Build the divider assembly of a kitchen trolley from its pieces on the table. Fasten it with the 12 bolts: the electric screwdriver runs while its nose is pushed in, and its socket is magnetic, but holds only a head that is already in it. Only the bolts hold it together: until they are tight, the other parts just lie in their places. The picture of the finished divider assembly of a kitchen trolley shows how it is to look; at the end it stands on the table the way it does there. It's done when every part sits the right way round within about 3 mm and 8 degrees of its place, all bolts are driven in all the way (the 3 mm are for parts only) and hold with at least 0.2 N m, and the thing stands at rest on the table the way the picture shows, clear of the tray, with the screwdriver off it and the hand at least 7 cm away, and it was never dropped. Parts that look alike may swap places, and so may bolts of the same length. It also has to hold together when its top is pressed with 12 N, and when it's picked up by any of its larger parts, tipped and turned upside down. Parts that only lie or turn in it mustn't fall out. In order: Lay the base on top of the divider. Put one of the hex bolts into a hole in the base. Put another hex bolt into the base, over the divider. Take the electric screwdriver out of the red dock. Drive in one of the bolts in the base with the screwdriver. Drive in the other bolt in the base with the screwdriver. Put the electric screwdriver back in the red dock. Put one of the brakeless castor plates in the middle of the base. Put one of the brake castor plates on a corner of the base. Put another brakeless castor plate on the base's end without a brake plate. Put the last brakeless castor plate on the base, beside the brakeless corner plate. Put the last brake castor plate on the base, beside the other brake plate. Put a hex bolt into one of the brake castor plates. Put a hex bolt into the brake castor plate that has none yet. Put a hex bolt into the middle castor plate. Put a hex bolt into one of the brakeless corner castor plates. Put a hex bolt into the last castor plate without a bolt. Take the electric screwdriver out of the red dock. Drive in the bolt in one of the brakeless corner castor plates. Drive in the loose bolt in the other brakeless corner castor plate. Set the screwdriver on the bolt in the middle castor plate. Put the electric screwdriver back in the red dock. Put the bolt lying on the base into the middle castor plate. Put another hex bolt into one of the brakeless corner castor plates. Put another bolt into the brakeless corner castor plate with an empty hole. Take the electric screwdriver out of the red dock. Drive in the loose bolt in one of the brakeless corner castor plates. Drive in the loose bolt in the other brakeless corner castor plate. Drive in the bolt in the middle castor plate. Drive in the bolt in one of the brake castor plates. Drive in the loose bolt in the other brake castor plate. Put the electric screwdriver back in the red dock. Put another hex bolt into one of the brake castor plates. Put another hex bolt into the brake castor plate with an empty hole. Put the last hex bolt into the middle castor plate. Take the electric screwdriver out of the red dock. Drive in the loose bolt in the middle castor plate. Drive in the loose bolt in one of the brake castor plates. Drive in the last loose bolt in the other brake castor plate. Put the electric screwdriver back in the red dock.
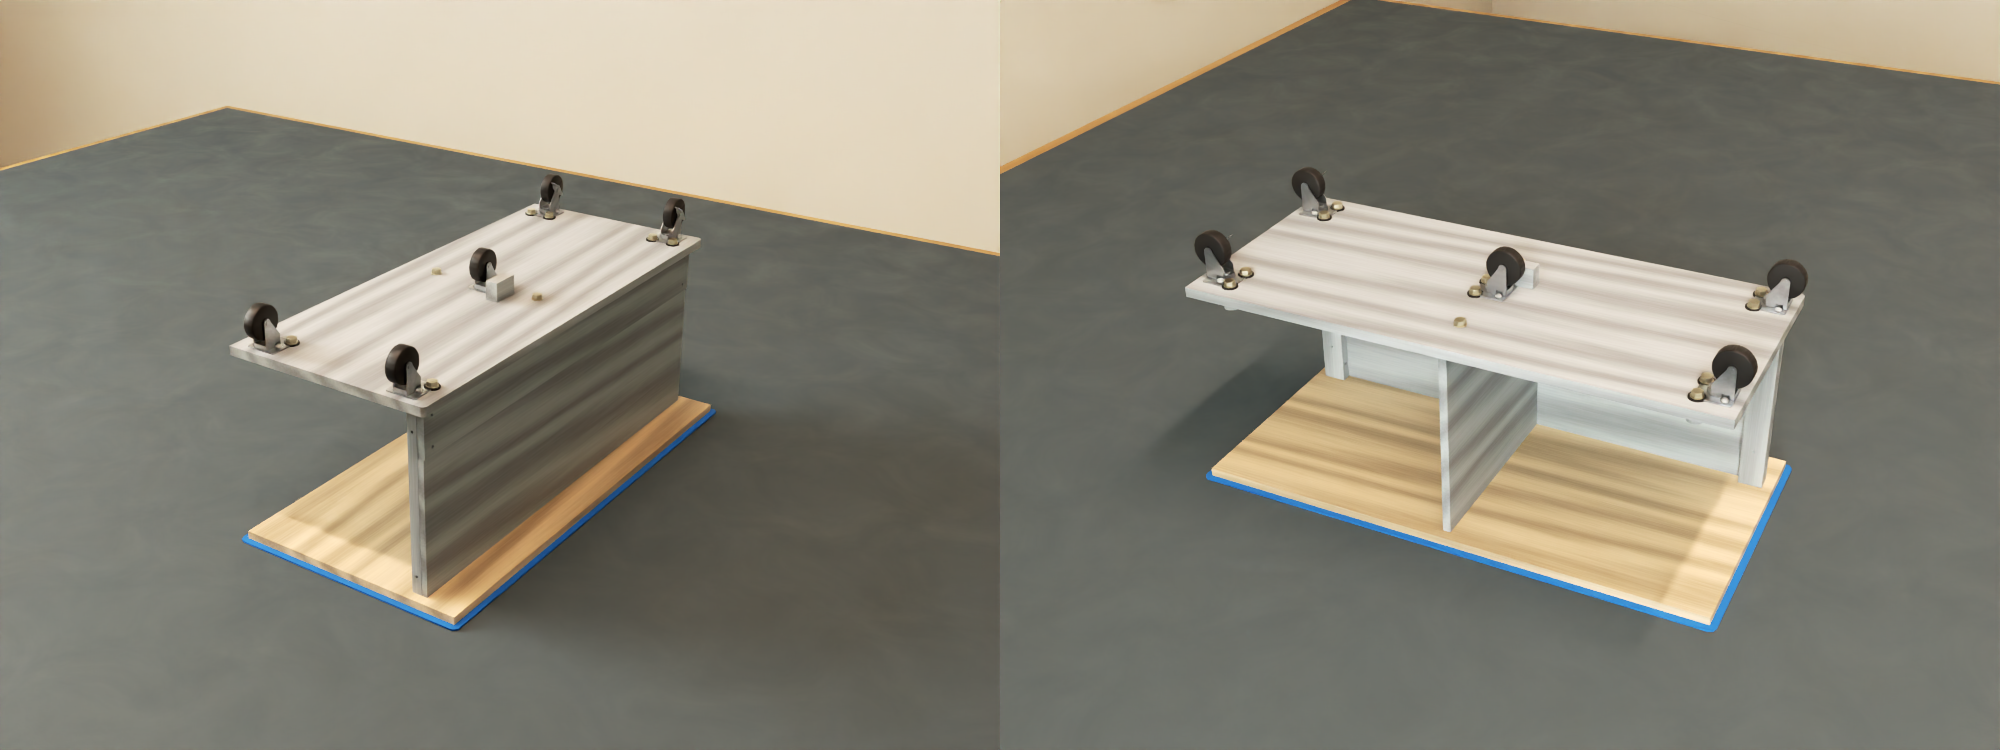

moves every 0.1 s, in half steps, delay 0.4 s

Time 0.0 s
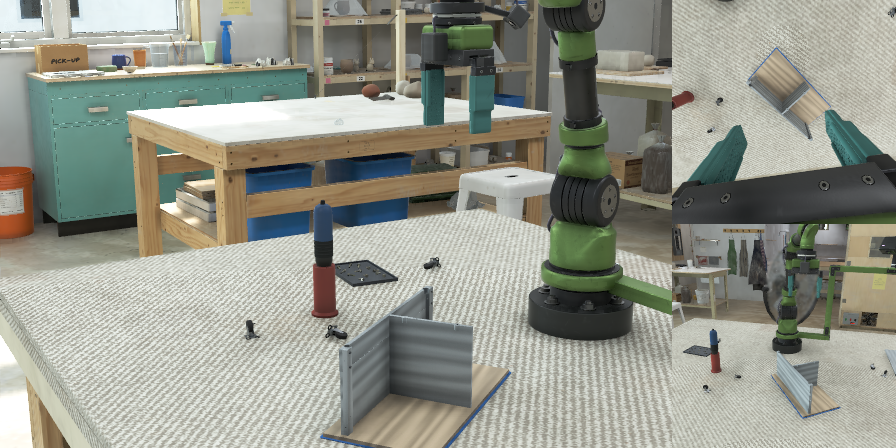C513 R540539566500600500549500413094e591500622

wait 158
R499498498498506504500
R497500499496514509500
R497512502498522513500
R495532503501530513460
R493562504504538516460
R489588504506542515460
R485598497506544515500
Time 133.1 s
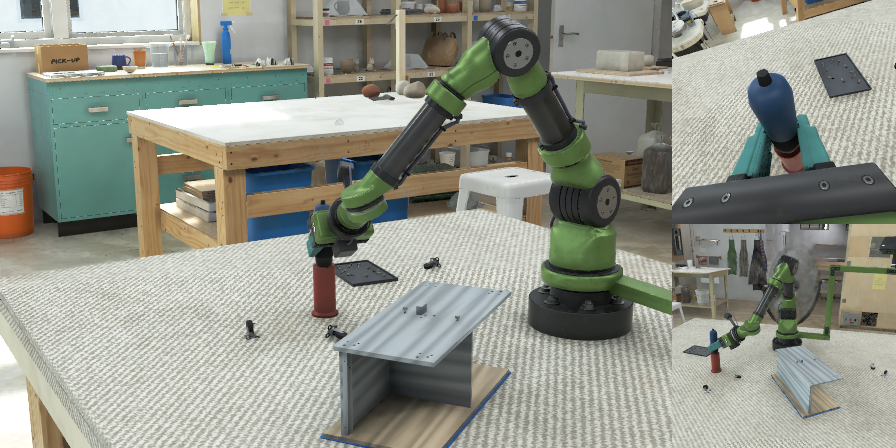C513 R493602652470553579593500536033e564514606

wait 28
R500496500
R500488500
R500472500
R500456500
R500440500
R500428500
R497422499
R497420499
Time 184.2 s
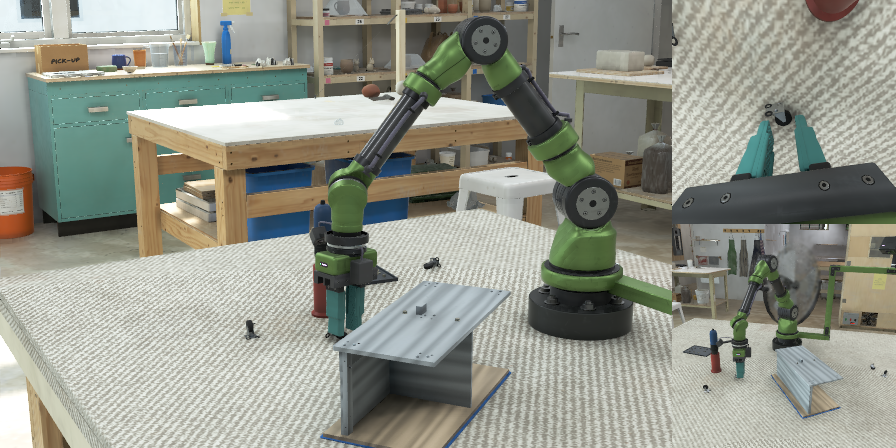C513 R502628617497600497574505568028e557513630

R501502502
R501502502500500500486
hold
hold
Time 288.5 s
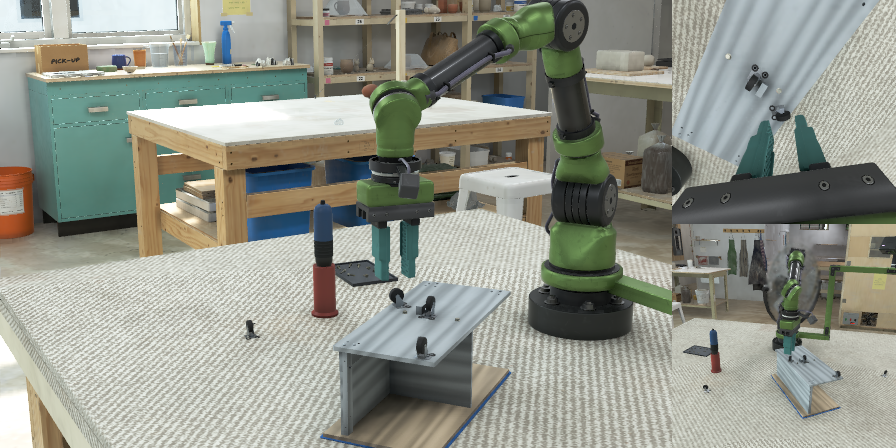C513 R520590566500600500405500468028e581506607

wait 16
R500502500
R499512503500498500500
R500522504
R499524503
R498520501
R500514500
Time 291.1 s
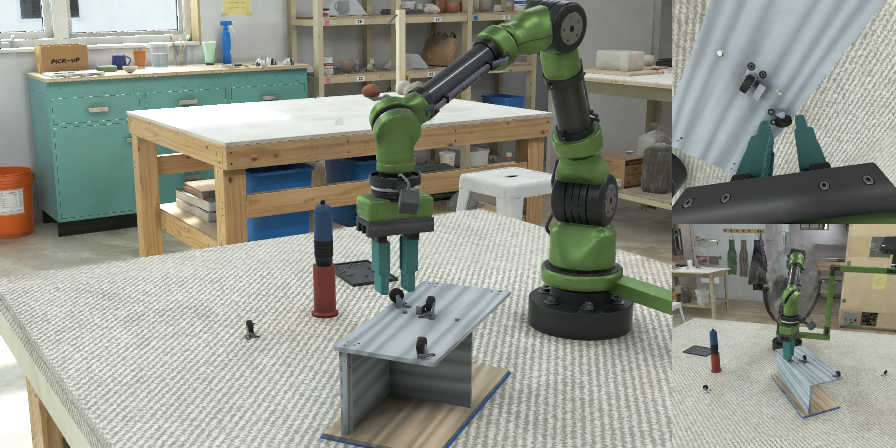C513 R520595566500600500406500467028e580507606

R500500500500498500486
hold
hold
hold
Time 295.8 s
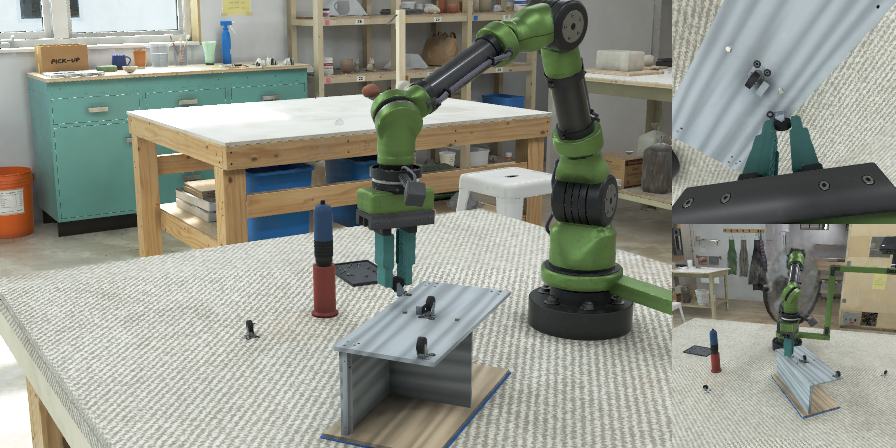C513 R520592566498600499410498456019e581506607

R502476496501428513500
R504476495501428513500
R507478496503430514500
R510480497505430513500
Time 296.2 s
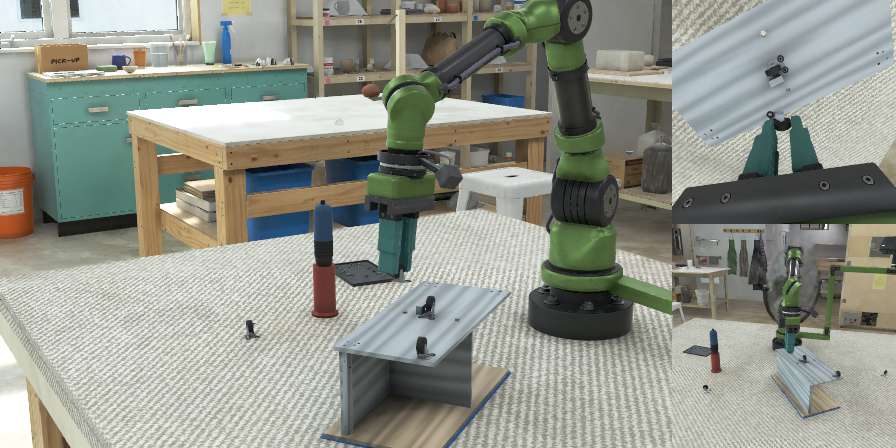C513 R520587565491599494442490420019e583504613

R514484501507430512500
R518488503509428511500
R521490504509428511500
R528494505509428508500
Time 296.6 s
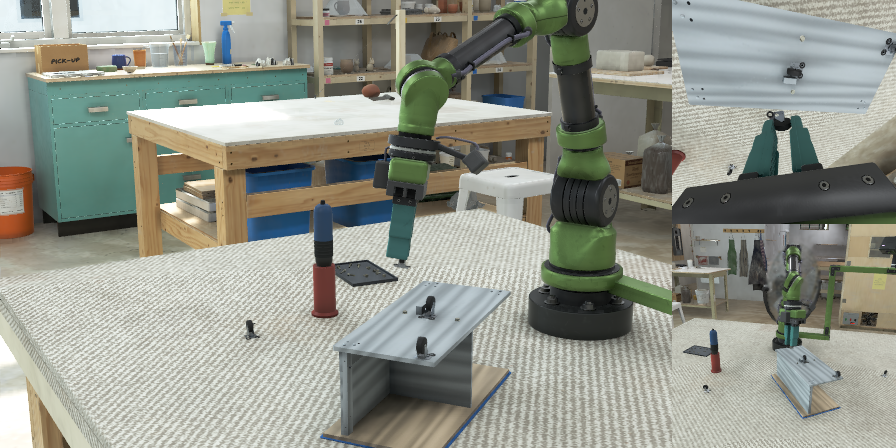C513 R521581565484598489493487401019e587502618

R533496509510428506500
R537500513509428504500
R541506516511430503500
R547510517512430500500
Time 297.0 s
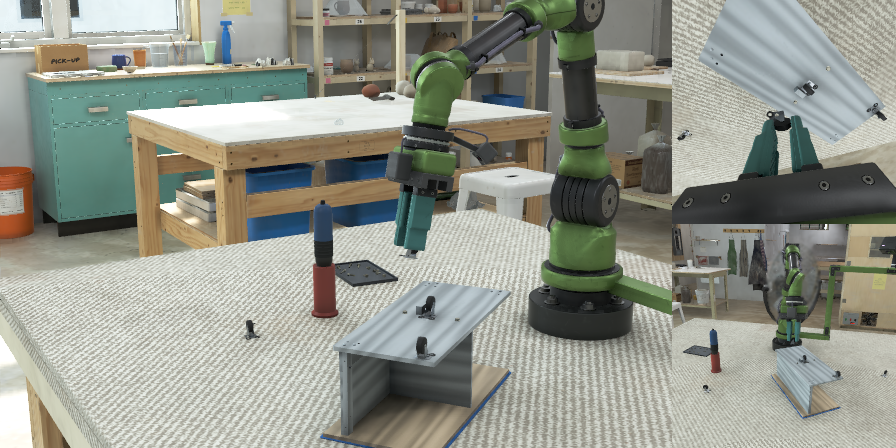C513 R525579565483597486547495412019e591500622

R549512518513428499500
R551514521513428499500
R552516526512428498500
R550518527512428498500
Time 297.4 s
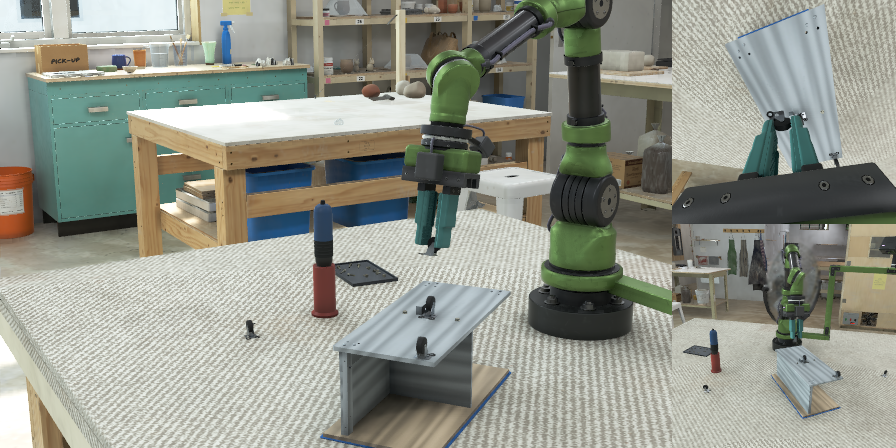C513 R534579568488598485586503449019e595500627

R547520526512428498500
R543522524512428498500
R540524521511428499500
R535522517509430500500
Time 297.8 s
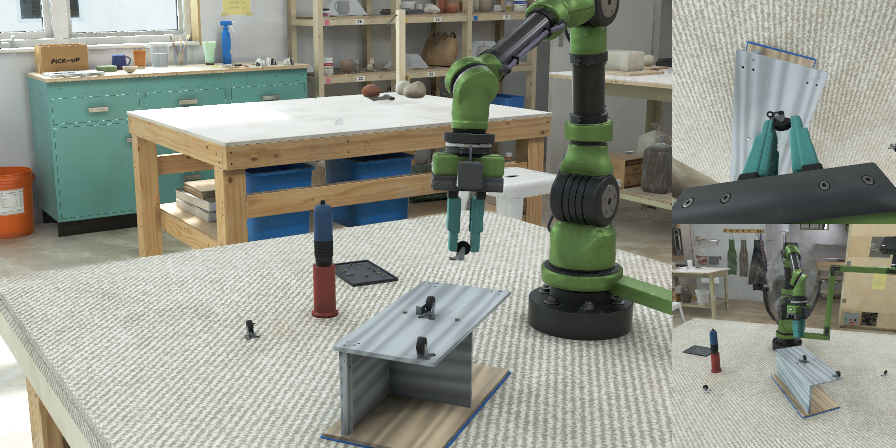C513 R546583573496599490600504503019e599499631

R527520515507434500500
R518518511504442500500
R512514505502452499500
R506510503500462500500
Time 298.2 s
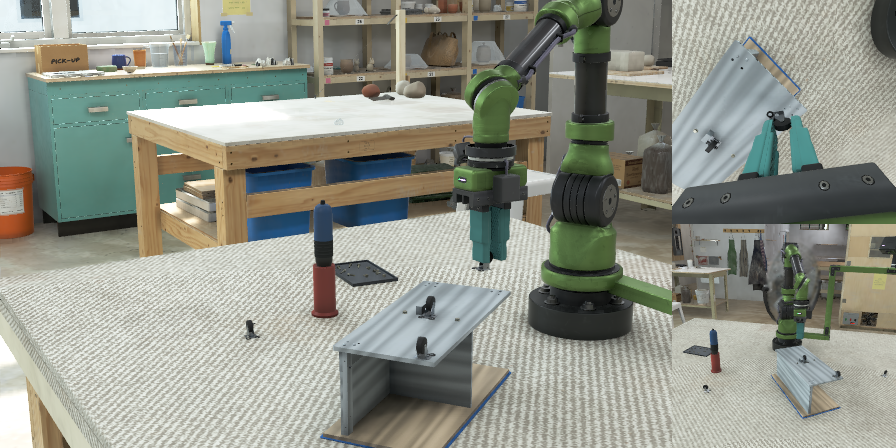C513 R555588578501600498584501555019e601499633

R504508502500472500500
R501506502500482500500
hold
R500500500
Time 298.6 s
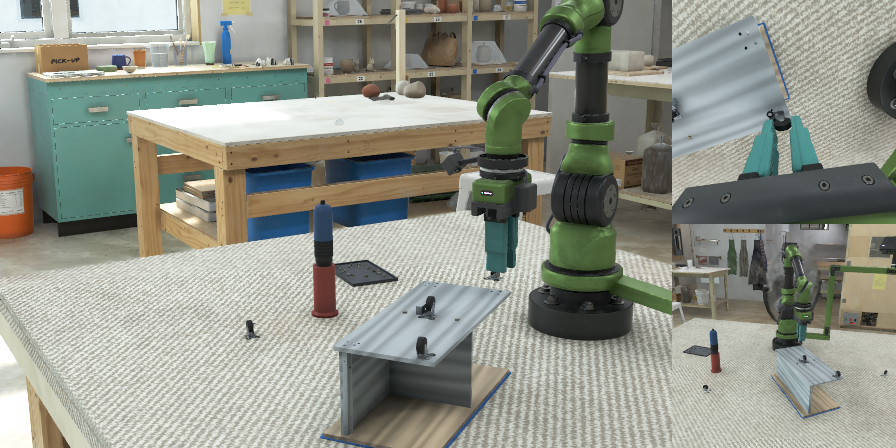C513 R559591580501600501554499584019e601499634

hold
hold
hold
hold
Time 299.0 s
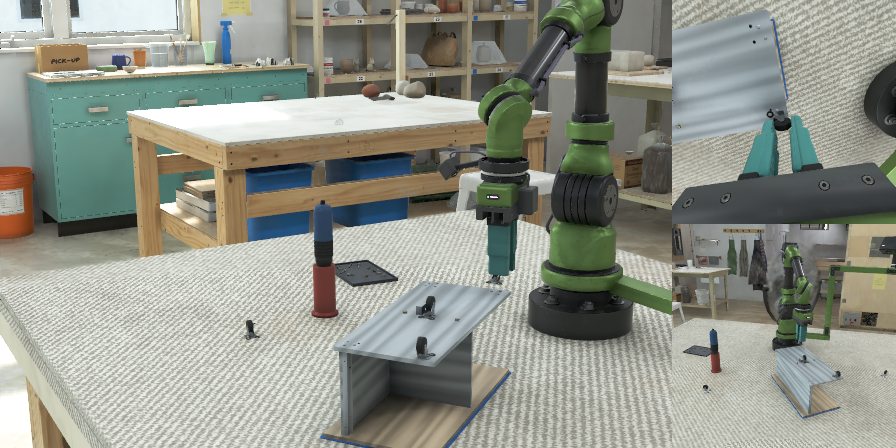C513 R559592580501600501544499590019e601499634

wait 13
R500504500
R501512502
R501516502
R500512500
R500508500
R500506500
R502504499
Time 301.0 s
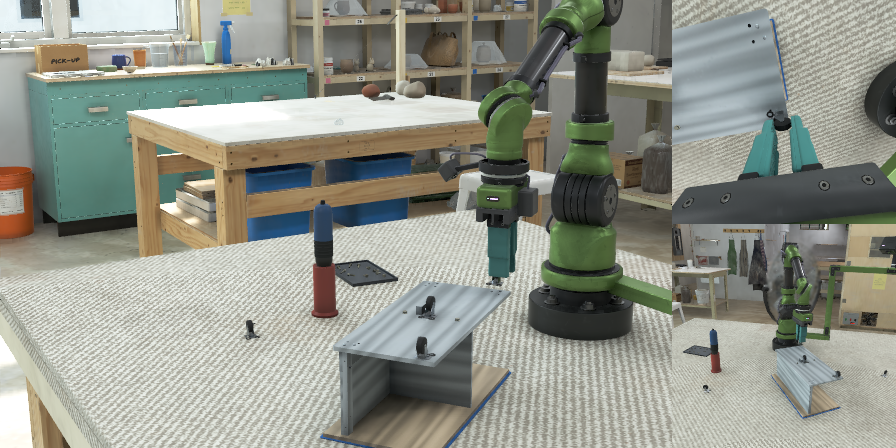C513 R559594580501600501545499590019e601499634

hold
R502502499
hold
R501502502
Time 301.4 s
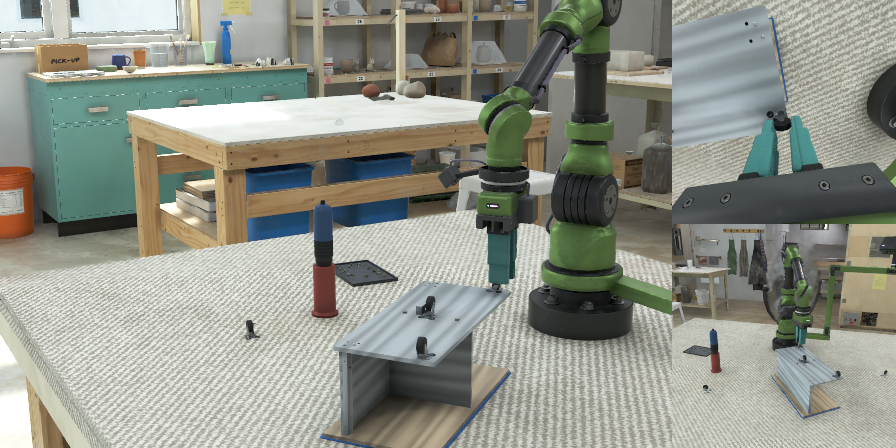C513 R559596580500600501544499590019e601499633

hold
R499502503
hold
R498502501
R500502500
R500504500
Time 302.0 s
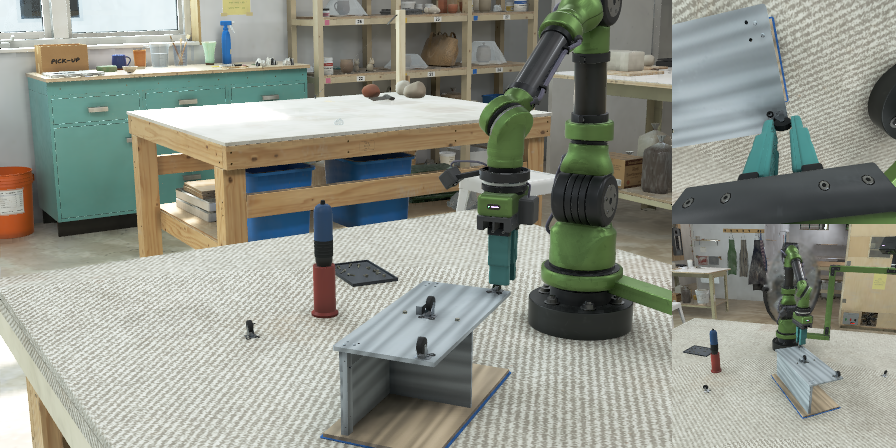C513 R559596580500600500544500590019e601499633

hold
R501504502
hold
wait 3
R501504502502500499515
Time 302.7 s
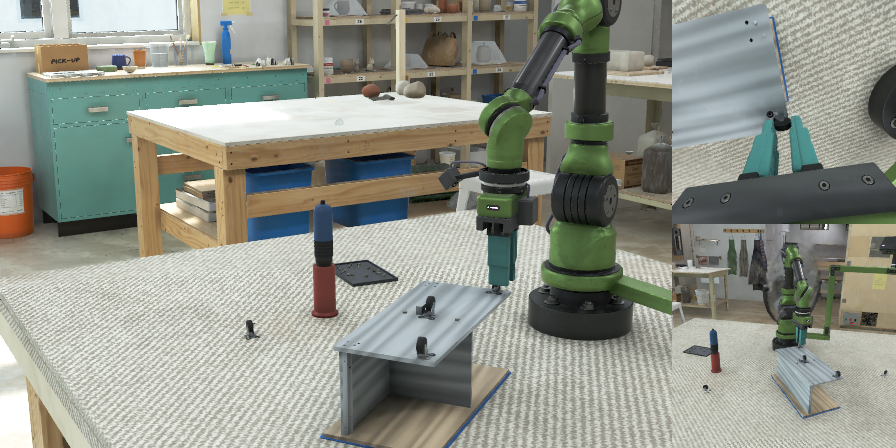C513 R559596580500600500544500590019e600499633

R501504502502500499509
hold
hold
hold
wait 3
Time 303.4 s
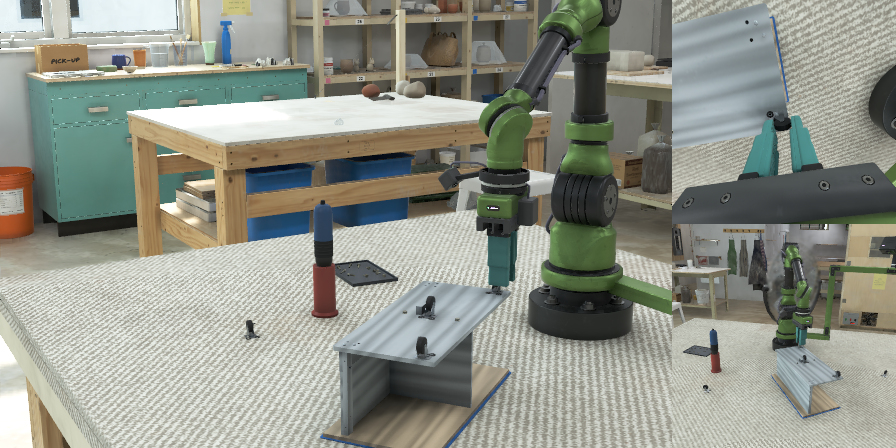C513 R559597580500600501544499590024e600499633

R500496500
R500492500
R500486500
R500482500
R500478500
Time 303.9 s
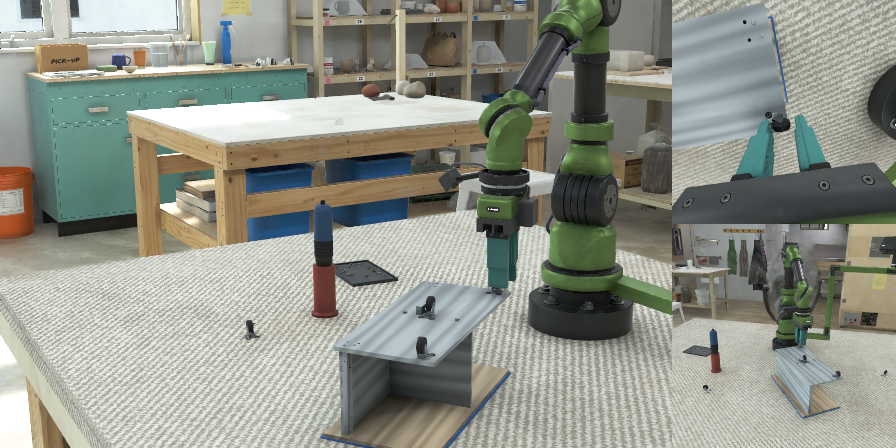C513 R559597581501600501545499590028e600499632

R500474500
R500478500
R500490500
hold
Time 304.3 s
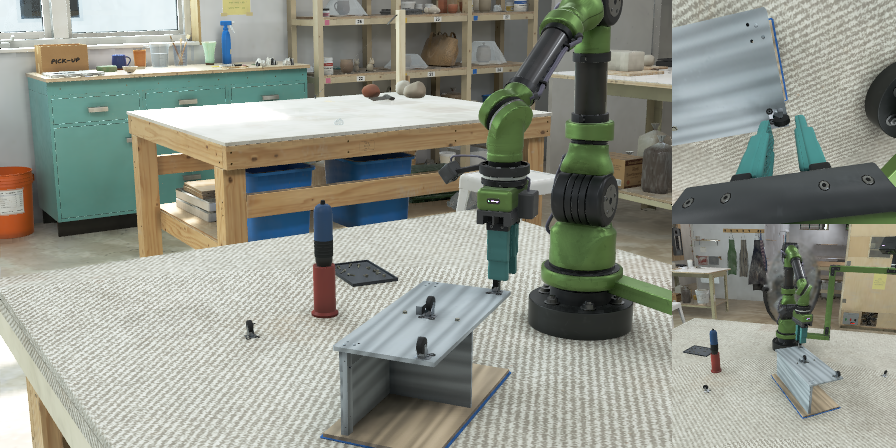C513 R559593581501600501545499590028e601499634

hold
R500500500
hold
hold
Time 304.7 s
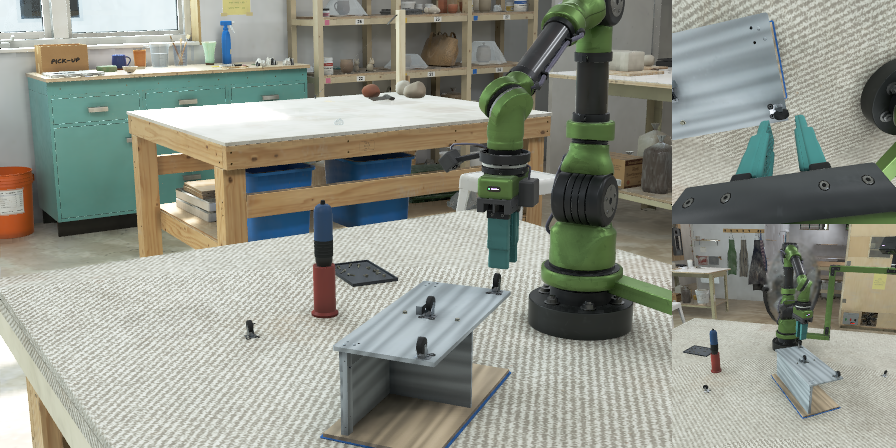C513 R559590581501600501544499590028e602499635

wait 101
R500496500500498504500
R497488499503498514500
R496480498507496528500
R497470495510494542500
R498462492514490552500
R501456486519486558500
R506454474523482561500
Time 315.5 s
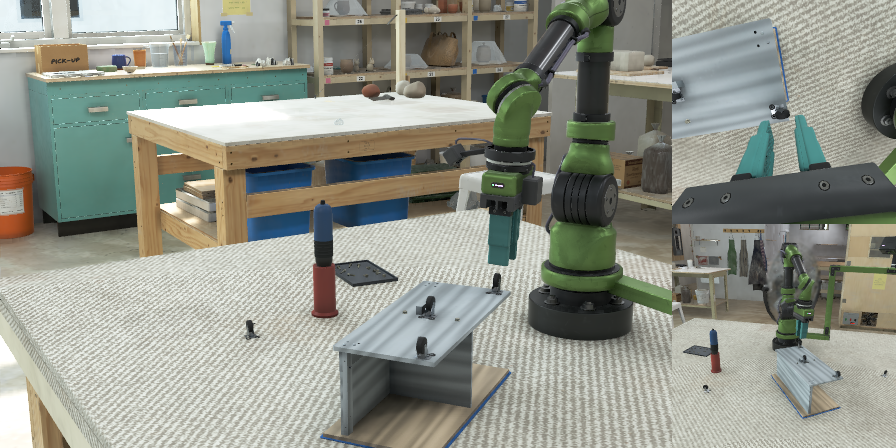C513 R559588580493600503543501590028e603499637

R510458457528474558500
R519470441533466550500
R528490420539460535500
R535508408543458519500
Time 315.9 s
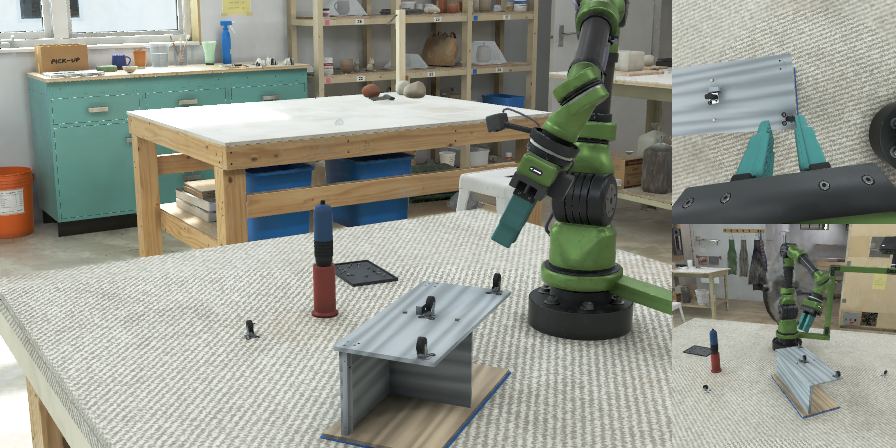C513 R559579578453588512534505594028e607500640

R541522407542458506500
R547532409536460495500e485526405
R551538411532462488500
R552542413528462484500
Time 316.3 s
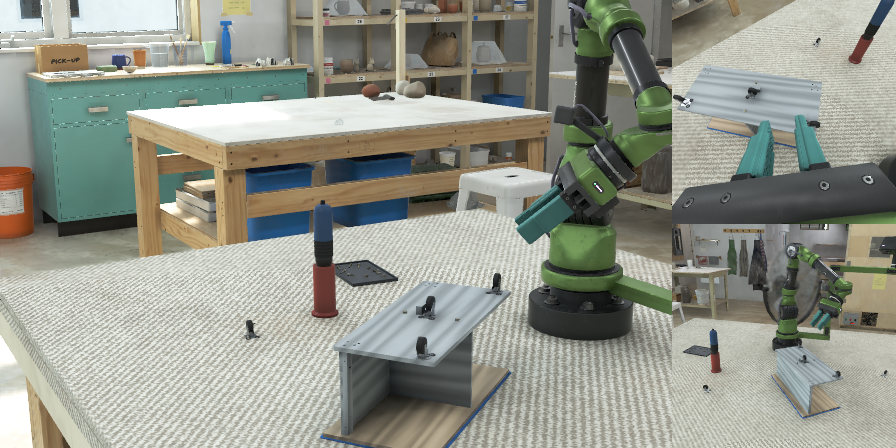C513 R564575563424564515508486599028e601499625

R555546415521462481500
R560548420517464477500
R564548422513464474500
R567548425510462473500
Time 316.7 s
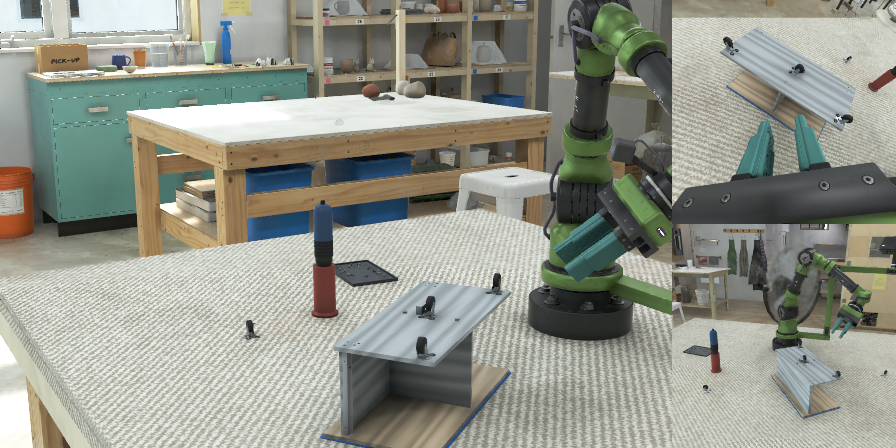C513 R575582543423564510478460589028e596505603

R571552427510460469500
R571558432509462463500
R572564436510462457500
R573566442512462456500
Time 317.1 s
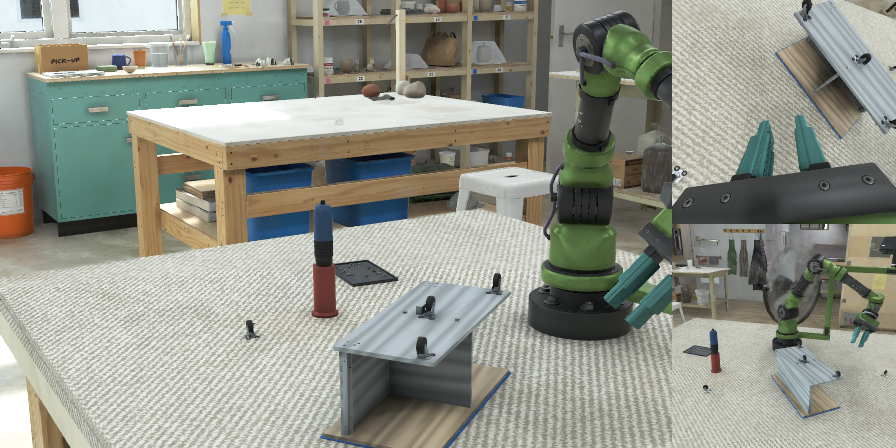C513 R588592525434575499448456573028e595513589

R567564452515462454500e459556457
R557560463515466454500
R542550473515472462500
R532540484514478469500
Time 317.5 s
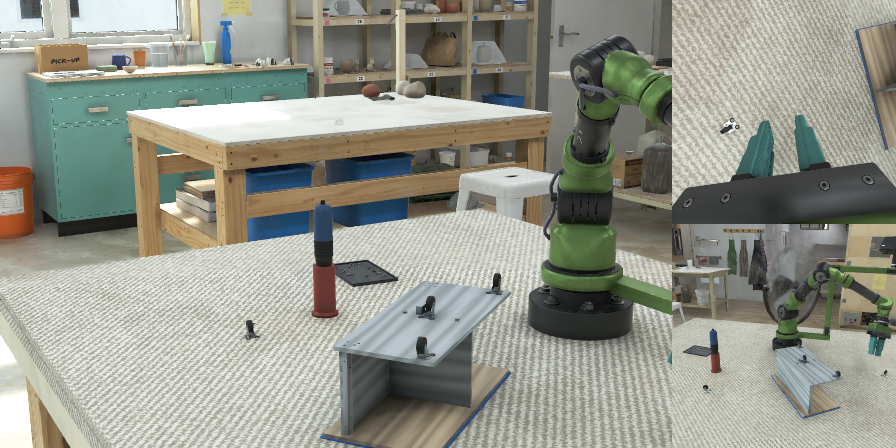C513 R604605510459591490419470551028e593521579

R520528491510484478500
R511518496507490484500
R505508497
hold
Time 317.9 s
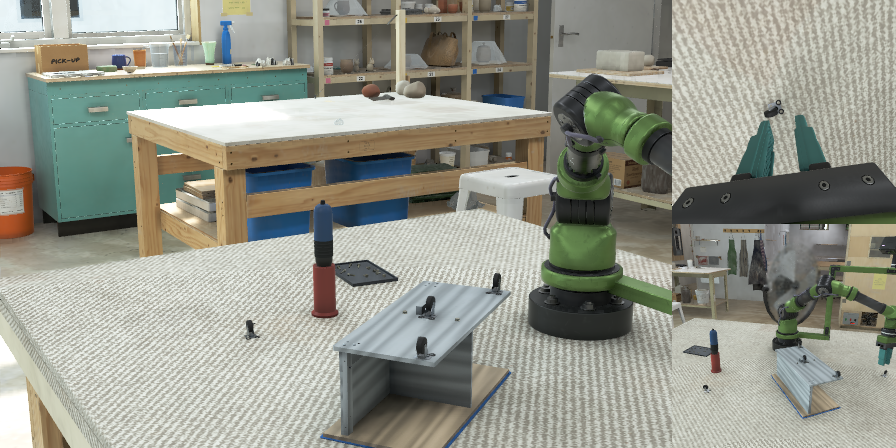C513 R616618503490599496404492527028e585534570

hold
R500500500
hold
hold
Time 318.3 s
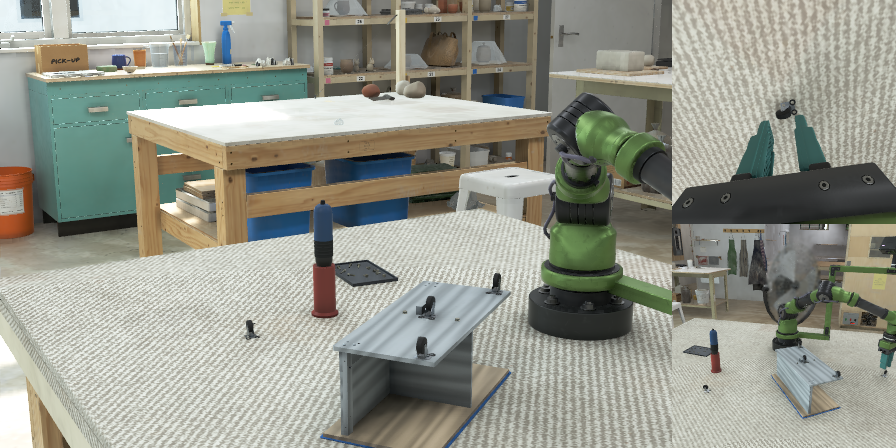C513 R618621502500600500402500521028e583540567

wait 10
R500502500
R500512500
R499522498500498500500
R499522498
R500520500
R500514500
R500510500
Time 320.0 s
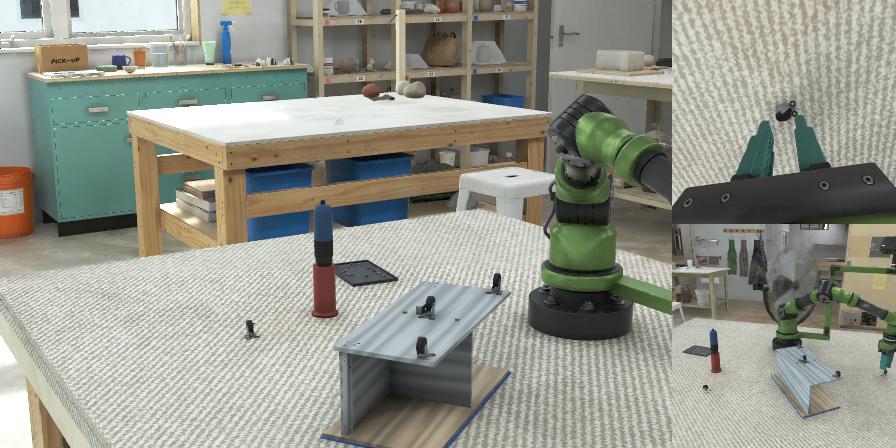C513 R618623502500600500402500521028e583540567

R500506500
R500506500
hold
hold
